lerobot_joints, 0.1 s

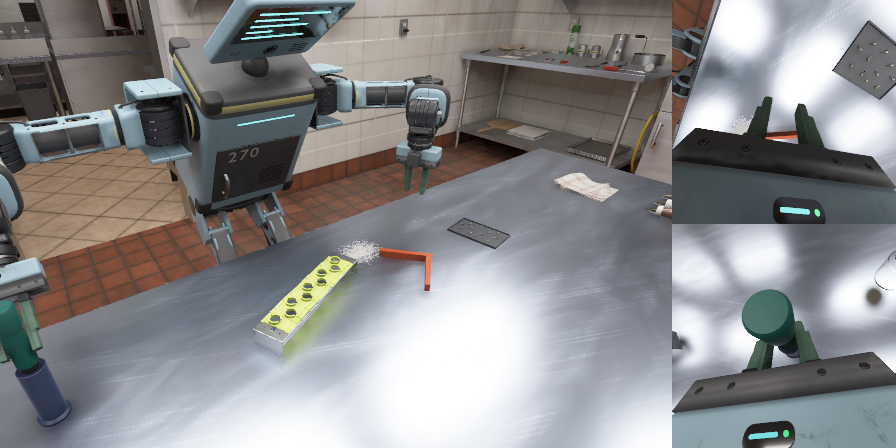R joints 116 95 -90 96 88 -40 2, 531 -611 153, 71 0 -70, 0 -100 0, 29. L joints 121 63 -87 118 92 -93 -11, 451 299 133, 0 0 -100, 92 40 0, 33. Torso joints 352. Base. Camera 1144 -490 601, -70 52 -49, 60 80 0
{"right_j1.pos": 116.3, "right_j2.pos": 94.6, "right_j3.pos": -89.8, "right_j4.pos": 95.6, "right_j5.pos": 88.5, "right_j6.pos": -40.4, "right_j7.pos": 1.8, "right_grip.pos": 26, "left_j1.pos": 121.4, "left_j2.pos": 62.9, "left_j3.pos": -87.4, "left_j4.pos": 118.3, "left_j5.pos": 91.6, "left_j6.pos": -92.6, "left_j7.pos": -11.0, "left_grip.pos": 30, "t1.pos": 352.2, "forward.pos": 0.0, "left.pos": 0.0, "turn_left.pos": 0.0}

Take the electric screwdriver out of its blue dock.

{"right_j1.pos": 116.5, "right_j2.pos": 94.7, "right_j3.pos": -89.3, "right_j4.pos": 95.8, "right_j5.pos": 88.5, "right_j6.pos": -41.0, "right_j7.pos": 1.8, "right_grip.pos": 0, "left_j1.pos": 121.4, "left_j2.pos": 63.0, "left_j3.pos": -87.4, "left_j4.pos": 118.4, "left_j5.pos": 91.6, "left_j6.pos": -92.6, "left_j7.pos": -11.0, "left_grip.pos": 30, "t1.pos": 352.2, "forward.pos": 0.0, "left.pos": -0.2, "turn_left.pos": 0.0}
